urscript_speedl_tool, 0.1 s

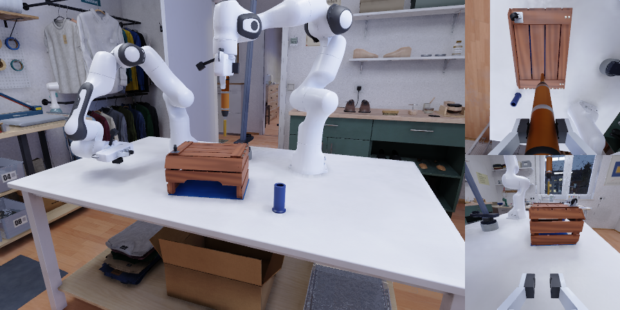R -477 355 1212, 97 4 -22, -22 0 -98, 18. L -31 52 1077, -4 100 0, 17 0 99, 31. Camera 468, 0 29 96, 100 1 0

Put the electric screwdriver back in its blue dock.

speedl(in_tool([0.000, 0.000, 0.000, 0.00, 0.00, 0.00]), a=5) # right
rq_move(199) # right
speedl(in_tool([-0.192, -0.120, 0.000, 0.00, 0.00, 0.00]), a=5) # left
rq_move(255) # left
